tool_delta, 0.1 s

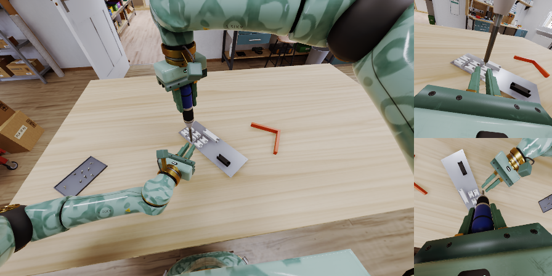R -57 263 335, 0 100 0, -79 0 -61, 33. L -63 448 318, 35 21 91, 93 0 -36, 13. Base. Camera 520, 0 78 63, 100 0 0

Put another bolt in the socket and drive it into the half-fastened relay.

R497492495500500500490 L500500500 B500500500
